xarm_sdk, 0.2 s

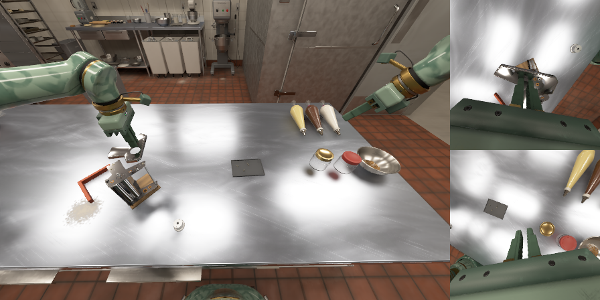R 566 -392 310, 34 32 -88, 61 -79 -5, 10. L 520 300 238, 0 0 -100, -98 -18 0, 7. Base. Head 0 46. Camera 161 0 576, 69 0 -72, 0 -100 0
right.set_servo_cartesian([565.9, -391.7, 309.7, -176.5, -27.9, 35.9])
right.set_gripper_position(79)
left.set_servo_cartesian([520.3, 299.8, 238.3, -180.0, 0.1, -79.6])
left.set_gripper_position(54)
base.move(0.0, 0.0, 0.0)
head.move(0.0, 46.2)

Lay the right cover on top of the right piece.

left.set_servo_cartesian([510.8, 306.8, 240.6, -179.9, 0.2, -88.8])
left.set_gripper_position(4)
head.move(-0.1, 46.3)
